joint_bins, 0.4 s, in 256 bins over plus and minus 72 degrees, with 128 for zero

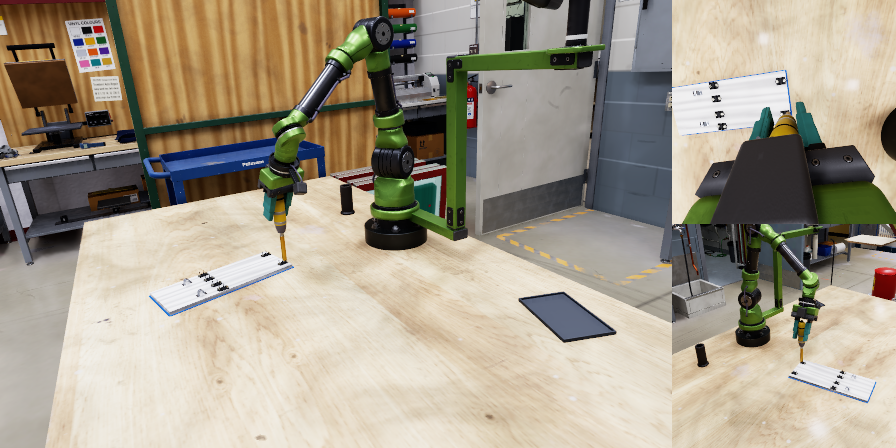R joints -27 5 -15 127 -48 60 91, 322 -24 141, 12 -41 -90, -96 -28 1, 34. Camera 621 1013 473, -38 -86 -33, -90 43 -8

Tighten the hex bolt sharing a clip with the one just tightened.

128 128 128 128 128 128 128 0
